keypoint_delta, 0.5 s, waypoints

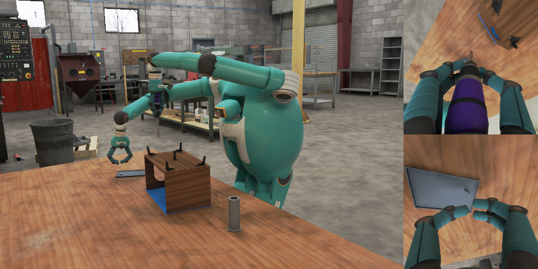R -425 498 1754, -12 99 6, -93 -10 -34, 6, tips 0 -12 129, 12 11 131, -12 11 131. L -217 228 1676, -3 100 3, -32 2 -95, 21, tips 0 19 144, 12 -20 146, -12 -17 146. Base. Camera 1319, -1 20 98, 100 3 0

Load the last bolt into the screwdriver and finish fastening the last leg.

R498540500507501500499501496t500500500i500499500m500500501 L500499500505500514496500485t500471485i500525490m500521491 B500500500
